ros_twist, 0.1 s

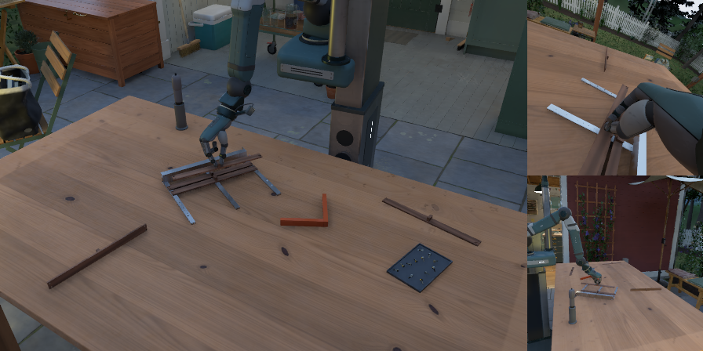R 185 511 84, -24 18 -95, 63 78 -1, 0, tips 16 38 124, 16 55 125, 7 45 63. Base. Camera -503 1593 880, 37 -75 -55, -90 -43 -1

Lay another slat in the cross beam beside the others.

twist: {linear: {x: -0.012, y: 0.001, z: 0.002}, angular: {x: 0.00, y: 0.02, z: 0.04}}
gripper: {position: 0.000}
thumb: {thumb_x: 0.000, thumb_y: 0.000, thumb_z: 0.000}
index: {index_x: 0.000, index_y: 0.000, index_z: 0.000}
middle: {middle_x: 0.000, middle_y: 0.000, middle_z: 0.000}
cmd_vel: {linear: {x: 0.000, y: 0.000}, angular: {z: 0.00}}
